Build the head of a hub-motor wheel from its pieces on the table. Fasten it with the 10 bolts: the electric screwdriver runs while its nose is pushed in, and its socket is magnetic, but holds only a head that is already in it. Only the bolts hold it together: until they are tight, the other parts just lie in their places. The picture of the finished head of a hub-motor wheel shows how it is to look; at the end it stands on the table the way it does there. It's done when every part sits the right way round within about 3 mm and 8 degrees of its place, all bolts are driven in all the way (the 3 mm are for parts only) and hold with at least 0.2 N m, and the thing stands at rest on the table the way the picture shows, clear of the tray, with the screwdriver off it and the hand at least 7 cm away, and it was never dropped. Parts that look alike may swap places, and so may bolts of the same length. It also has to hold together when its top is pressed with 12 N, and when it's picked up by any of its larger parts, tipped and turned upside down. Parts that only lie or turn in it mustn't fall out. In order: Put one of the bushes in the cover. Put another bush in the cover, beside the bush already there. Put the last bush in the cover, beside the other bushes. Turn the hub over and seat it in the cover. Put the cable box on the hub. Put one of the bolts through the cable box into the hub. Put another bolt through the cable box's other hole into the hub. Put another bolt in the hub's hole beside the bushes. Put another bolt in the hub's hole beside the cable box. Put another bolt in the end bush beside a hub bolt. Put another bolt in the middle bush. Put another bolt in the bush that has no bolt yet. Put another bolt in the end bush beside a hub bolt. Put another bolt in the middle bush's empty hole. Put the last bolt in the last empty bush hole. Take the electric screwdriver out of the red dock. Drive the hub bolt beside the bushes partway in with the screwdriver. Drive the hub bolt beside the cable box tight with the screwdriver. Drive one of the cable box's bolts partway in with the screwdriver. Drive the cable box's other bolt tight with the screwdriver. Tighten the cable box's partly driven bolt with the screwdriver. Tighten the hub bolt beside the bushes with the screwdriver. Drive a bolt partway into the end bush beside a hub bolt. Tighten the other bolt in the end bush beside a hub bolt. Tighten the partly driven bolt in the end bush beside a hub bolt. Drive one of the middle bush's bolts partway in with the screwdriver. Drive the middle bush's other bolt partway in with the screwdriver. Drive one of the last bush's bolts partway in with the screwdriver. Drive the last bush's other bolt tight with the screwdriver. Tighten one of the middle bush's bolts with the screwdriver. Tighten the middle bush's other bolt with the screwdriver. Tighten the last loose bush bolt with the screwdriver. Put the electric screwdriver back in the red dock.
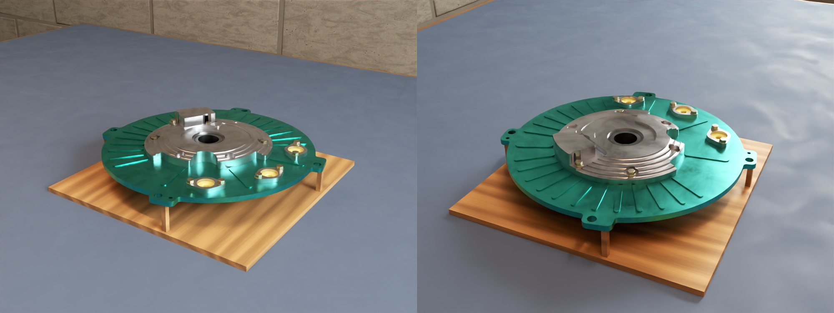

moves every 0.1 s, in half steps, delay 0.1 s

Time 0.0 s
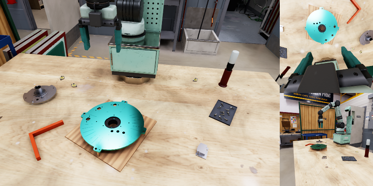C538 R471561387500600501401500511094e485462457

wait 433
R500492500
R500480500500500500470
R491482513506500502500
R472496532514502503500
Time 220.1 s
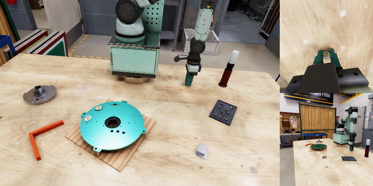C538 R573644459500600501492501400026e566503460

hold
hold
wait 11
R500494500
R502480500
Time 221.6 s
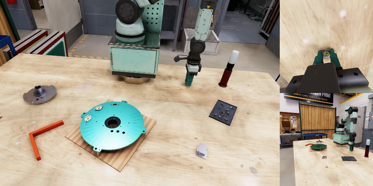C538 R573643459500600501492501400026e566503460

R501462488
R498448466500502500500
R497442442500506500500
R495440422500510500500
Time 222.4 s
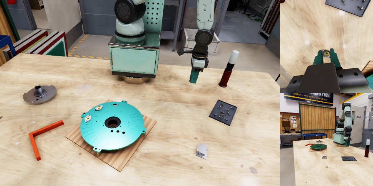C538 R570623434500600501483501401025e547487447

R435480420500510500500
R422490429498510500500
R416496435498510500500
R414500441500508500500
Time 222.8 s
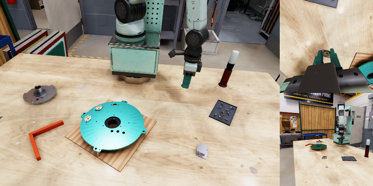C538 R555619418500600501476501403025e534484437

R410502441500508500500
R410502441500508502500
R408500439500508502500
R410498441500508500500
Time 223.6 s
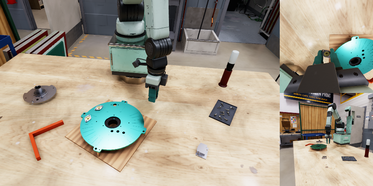C538 R515619393500600501463501407025e505484420

R399512484500510502500
R400516506500510500500
R405518524500510500500
R416520533500510500500
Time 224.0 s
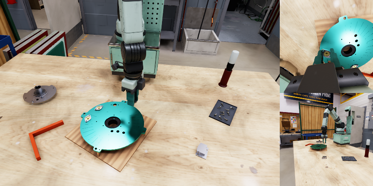C538 R493622391500600501456501410025e489486416

R428522536500508500500
R438520534500506502500
R453520525500506502500
R469522516
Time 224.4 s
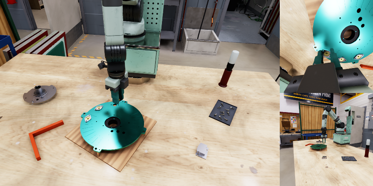C538 R478626398500600501451501413025e479487415

R483522509500502500500
R494518504
R498512502
hold
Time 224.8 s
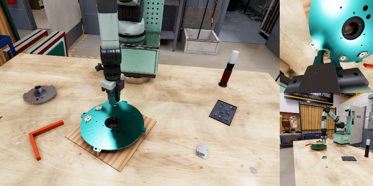C538 R475631400500600501450501414025e476491412

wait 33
R502502500
R504506500498502500500
R502508498
R502510500
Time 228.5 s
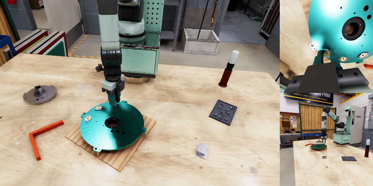C538 R476632400500600500449500414025e477492411

R502510500
R500510500
R500500500
hold
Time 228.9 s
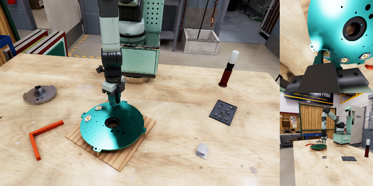C538 R476634400500600500449500414025e478494410

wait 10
R500502500
hold
R502504500
hold
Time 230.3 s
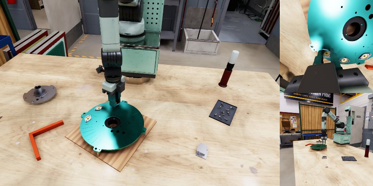C538 R476633400500600500449500414025e478493410

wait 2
R502502500
hold
R502504500
hold
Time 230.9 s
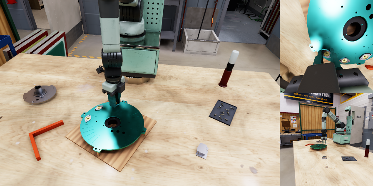C538 R476634400499600500449500414025e478494410

hold
hold
R502502500
hold
R502504500
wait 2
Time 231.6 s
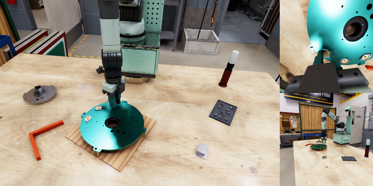C538 R476634400500600500449500414025e478494409

hold
R502502500
hold
R502504500
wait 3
R502502500
hold
R502504500
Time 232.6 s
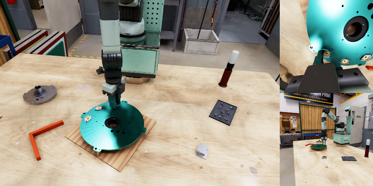C538 R476635400500600500449500414025e478495409

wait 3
R500502500
hold
hold
R500504500
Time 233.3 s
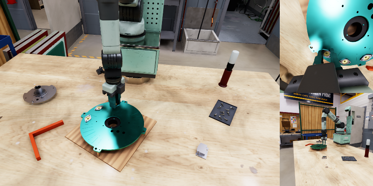C538 R476635400500600500449500414025e478495409

R500506500
hold
R500504498
R500502500
R498502502
R500504502
hold
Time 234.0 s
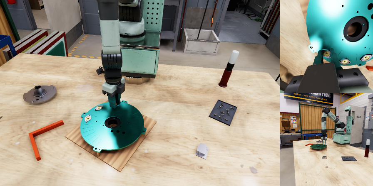C538 R476635400500600500449500414025e478495409

R502504500
R504502502
R504504500
R504504498
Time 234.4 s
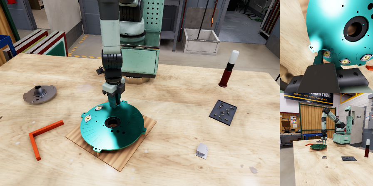C538 R476635400499600500449500414025e478495409

hold
R504502496
R502502496
hold
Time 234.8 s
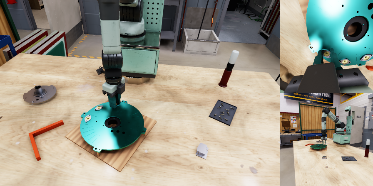C538 R476635400499600501449500414025e479495409

R500504496
R498504498
R498502500
hold
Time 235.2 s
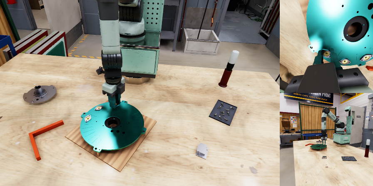C538 R476635400500600501449500414025e478495409

R498502502
hold
R498504502
hold
R496504504
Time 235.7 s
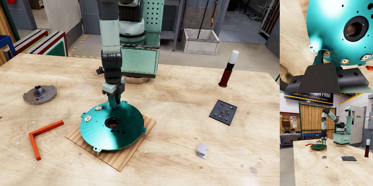C538 R476635400500600500449500414025e478495409

R496502506
R498502506
R498504508502500500500
R499504510
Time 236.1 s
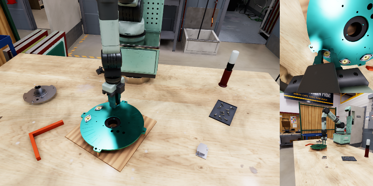C538 R476635400500600499449499414025e477495409

R501504512
R503504510
R504504508
R504504504502500500500
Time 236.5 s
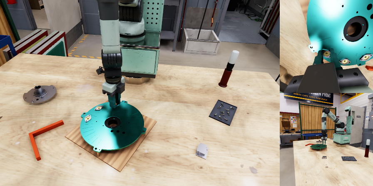C538 R476635400500600499449499414025e478495409

R502504502500500500500
R502504500498500498500
R500500500
R500498498
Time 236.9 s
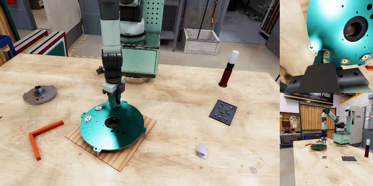C538 R476635400500600498449498414025e479495409

hold
hold
R498502498
hold
R498504498
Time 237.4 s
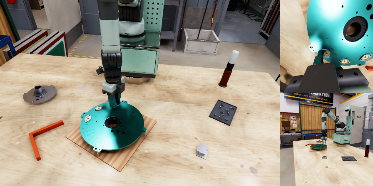C538 R476635400500600498449498414025e478495409

R500504500
hold
R500502498
R502502498
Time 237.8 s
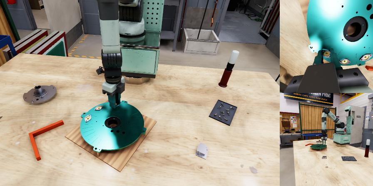C538 R476635400500600498449498414025e478495409

hold
R504504496
hold
R506502494
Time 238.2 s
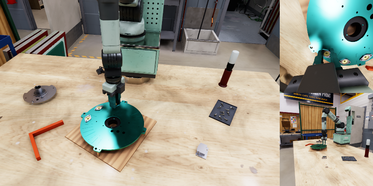C538 R476635400500600498449498414025e478495409

R505502490
hold
R502502492498498500500
R500502496498498500500
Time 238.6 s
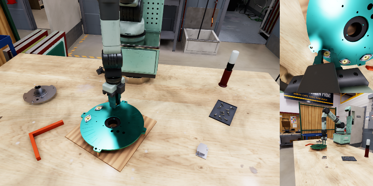C538 R476635400499600500449499414025e479495409

R498502498500500500500
R498500500
R496498502
R498496504
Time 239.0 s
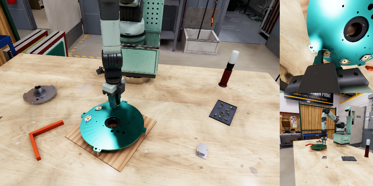C538 R476635400499600500450500414025e479495409

hold
R498500504
R498504504
hold
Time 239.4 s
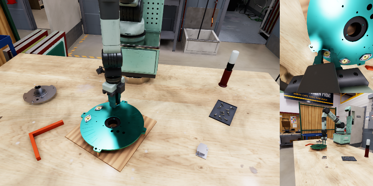C538 R476635400499600499449499414025e479494409

R498504504
R498502502
R500502502
R500504500
R498504500
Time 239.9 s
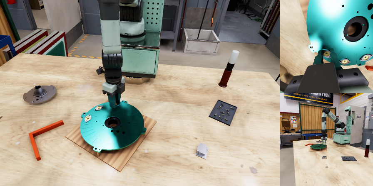C538 R476635400499600499449499414025e479495409

hold
R496502500
R494502498
R492502498
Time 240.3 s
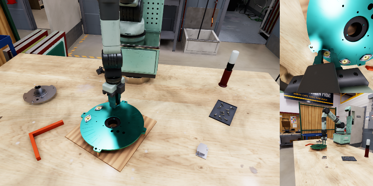C538 R476635400499600500449499414025e478495409

R500500500500500500500
hold
hold
hold
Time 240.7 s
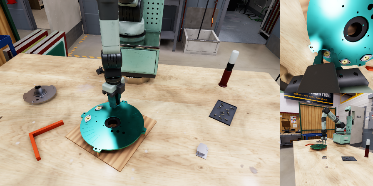C538 R476635400500600500450500414025e478495409

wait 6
R500500500500500500515
R500500500500500500506
hold
hold
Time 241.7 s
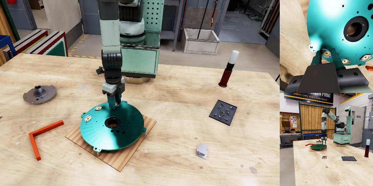C538 R476635400500600500450500414032e478495409

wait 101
R500496500
R500484500
R490470503500500500540
R466462508502502500540
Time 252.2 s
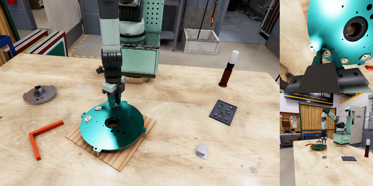C538 R476633400500600500450500414031e478493410

R439466514504506500540
R415480519504508500539
R401492520504508500500
R399494520504508498500
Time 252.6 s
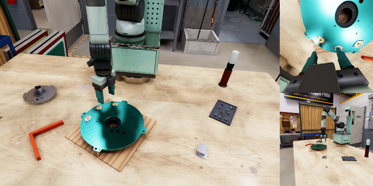C538 R463627403500600502446501416070e466488418

R395492522504510494500
R397492520502510492500
R399492520500508492500
R397492520498508492500
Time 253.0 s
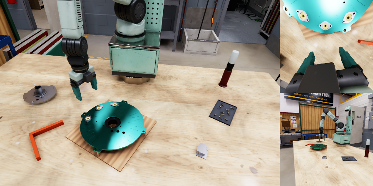C538 R441625408504600504441506420080e444489431

R397494522496508492500
R397496524494506492500
R401496526494506492500
R403496528492506492500
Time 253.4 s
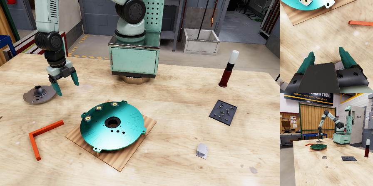C538 R419624413511599500437507423080e427493448

R406494530490504495500
R402494534490504495500
R406496534490504495500
R414498533492504496500
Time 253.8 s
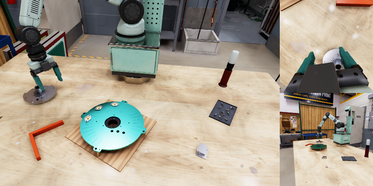C538 R398622420516598493435505424080e416499464

R422500529492504496500
R433506526492504498500
R451514521494502498500
R471524512
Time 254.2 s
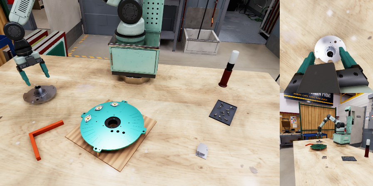C538 R381623426518597486433502426080e409507476

R488528505498500500500
R496522500
R498514502
hold
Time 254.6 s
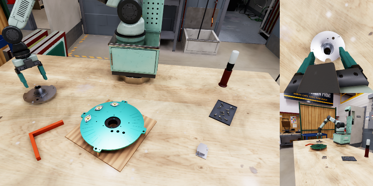C538 R377628428519597484432501426080e407512477

hold
hold
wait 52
R500500500500500500478
R500504500
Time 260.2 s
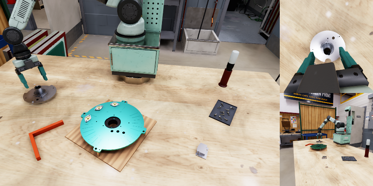C538 R377628428519597484433501426080e406513477

R498508500
R498510500
R498510498
R498510498500502500500
